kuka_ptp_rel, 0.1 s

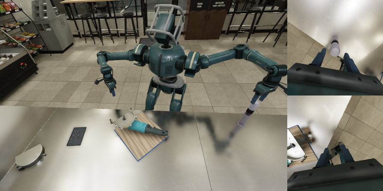R joints 89 66 -81 116 -86 97 79, 399 -289 933, -1 0 -100, -49 -87 0, 40. L joints 66 127 -64 95 -75 95 19, 156 643 1001, 0 0 -100, 72 -69 1, 58. Torso joints 327. Base. Camera 992 328 1618, -65 -37 -67, -45 89 -6

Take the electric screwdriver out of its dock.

L: PTP_REL {A1 0.19, A2 0.05, A3 -1.13, A4 0.38, A5 -0.18, A6 -1.00, A7 0.04}
